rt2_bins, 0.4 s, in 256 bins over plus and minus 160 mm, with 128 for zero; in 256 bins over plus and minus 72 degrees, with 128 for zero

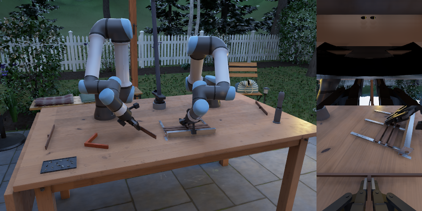R 417 -281 56, -20 60 -78, 95 32 0, 7. L 423 33 39, -76 10 -64, -13 -99 0, 26. Camera 1639 -570 612, -90 31 -32, 32 95 1

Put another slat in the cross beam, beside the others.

0 124 171 142 102 121 95 255 132 129 137 128 128 128 178
